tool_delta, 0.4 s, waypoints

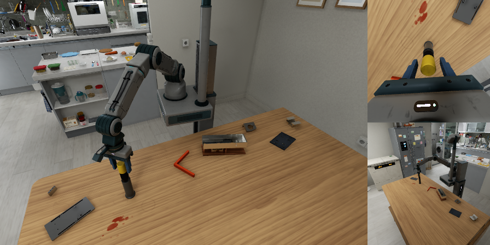R -269 621 533, 0 100 0, -95 0 31, 58. Base. Camera 811, -1 59 81, 100 2 0

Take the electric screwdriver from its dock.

R500498521500500501500 B500500500
